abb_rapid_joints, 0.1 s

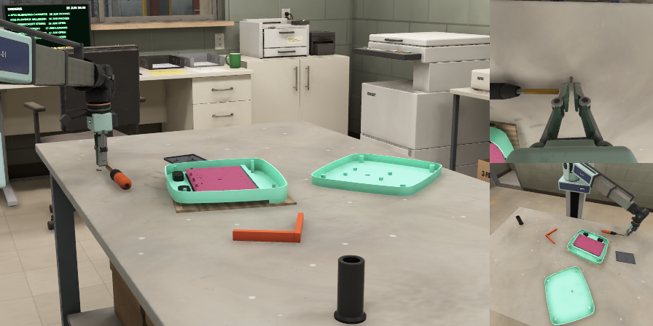R joints -58 79 171 171 -1 -79 55, 472 659 30, 0 0 -100, -4 100 0, 8. Torso joints 675. Base. Camera 56 -1239 473, 40 89 -23, 91 -41 -1
MoveAbsJ [-57.6,79.4,170.8,170.9,-0.9,-79.4,55.2], vmax, fine, tool0;
g_MoveTo 8.0;
Set_torso [675.0];
Set_base [0.0,0.0,0.0];

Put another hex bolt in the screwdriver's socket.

MoveAbsJ [-57.6,78.5,172.4,172.4,-0.9,-78.6,57.2], vmax, fine, tool0;
g_MoveTo 9.0;
